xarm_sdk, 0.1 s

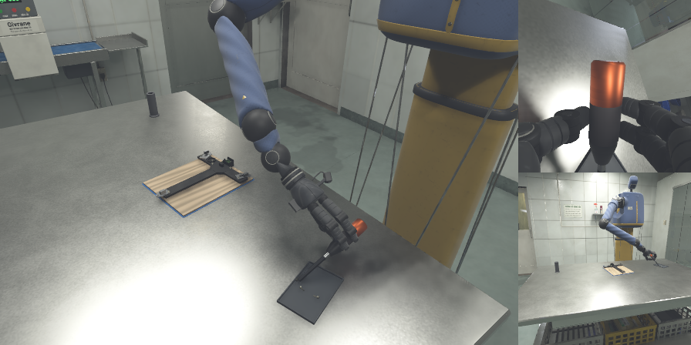R 535 124 72, -20 81 -56, 37 59 72, 27, tips 0 -26 176, 15 24 178, -15 24 178. Base. Camera 1064 524 669, -48 -69 -54, -82 57 0
arm.set_servo_cartesian([535.0, 124.5, 72.4, 127.6, -24.6, 176.3])
arm.set_gripper_position(151)
arm.move_thumb(0.0, -25.6, 176.2)
arm.move_index(15.2, 23.8, 177.8)
arm.move_middle(-15.2, 24.1, 177.5)
base.move(0.0, 0.0, 0.0)

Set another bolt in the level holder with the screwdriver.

arm.set_servo_cartesian([547.1, 117.8, 74.3, 127.6, -24.7, 180.8])
arm.set_gripper_position(70)
arm.move_thumb(0.0, -5.5, 168.2)
arm.move_index(15.2, 8.1, 172.8)
arm.move_middle(-15.2, 8.7, 172.0)
